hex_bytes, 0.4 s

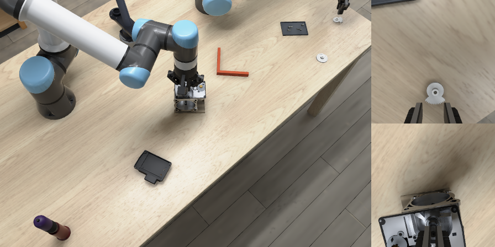R 0 1012 667, 0 100 1, -99 0 16, 6. L 678 1078 1125, 16 99 -3, 10 2 99, 26. Camera 1163, 0 89 46, 100 0 0

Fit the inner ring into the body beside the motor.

7DC80583A80D849800FF98007FF800800800800B1E
